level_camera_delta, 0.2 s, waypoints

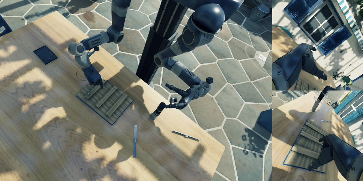R -119 814 431, 0 100 0, 70 0 -72, 71, tips 15 -12 123, 15 104 124, 6 44 74, -10 40 66, -21 39 59. L 242 558 249, -98 -7 17, 16 14 98, 72, tips 15 12 123, 15 -105 124, 6 -44 75, -10 -40 67, -21 -39 59. Base. Camera 907, 15 89 42, 99 -17 0

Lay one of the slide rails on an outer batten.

R500500500500500500499t501500500i500501500m500499500r500500500l500500500 L499500489499501496480t500488502i500518502m500500500r500500500l500500500 B500500500
